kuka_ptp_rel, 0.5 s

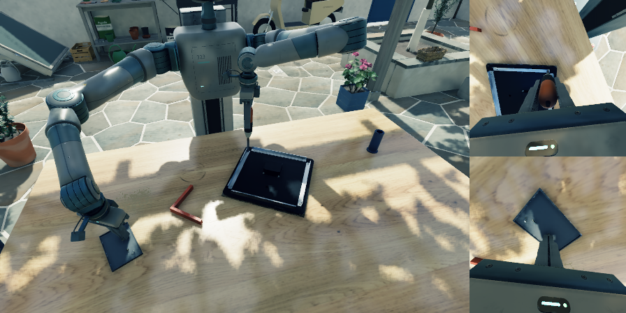R joints 89 46 -105 64 -76 82 46, 674 -436 18, -16 10 -98, -51 -86 0, 2. L joints 110 26 -99 139 -79 77 -3, 368 79 173, 0 0 -100, -92 39 0, 36. Torso joints 619. Base. Camera 1224 -180 743, -74 17 -64, 25 97 -3

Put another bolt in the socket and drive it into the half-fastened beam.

R: PTP_REL {A1 3.94, A2 1.79, A3 0.08, A4 8.12, A5 -2.73, A6 1.11, A7 1.80}
R: GRIP(0.1)
L: PTP_REL {A1 3.47, A2 0.95, A3 3.66, A4 -1.59, A5 6.38, A6 1.84, A7 -2.09}
L: GRIP(0.0)
